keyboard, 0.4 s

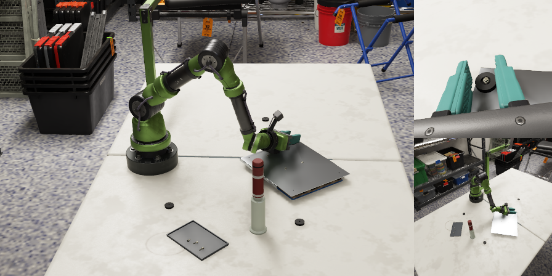R 244 969 1806, 65 31 69, 73 0 -69, 30. Camera 1019, -2 47 88, 100 4 0

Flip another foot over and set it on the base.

> a4 r26 s4
